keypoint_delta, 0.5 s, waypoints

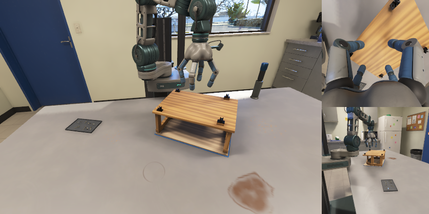R 145 229 600, 0 100 -1, -45 -1 -89, 91, tips 0 -52 157, 57 0 158, 0 58 158, -57 0 158. Base. Camera 448, -2 51 86, 100 4 0

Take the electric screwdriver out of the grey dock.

R602487560477499453525501549t500514497i478500495m500477495r522500495 B500500500
